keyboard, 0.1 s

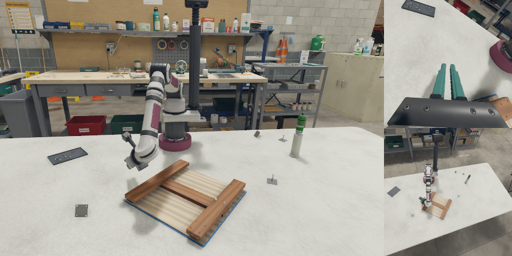R -228 460 784, -41 61 68, 75 -20 63, 10. Camera 1278, 1 36 93, 100 -2 0

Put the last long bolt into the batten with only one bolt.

> a9 w6 k2 e3 l2
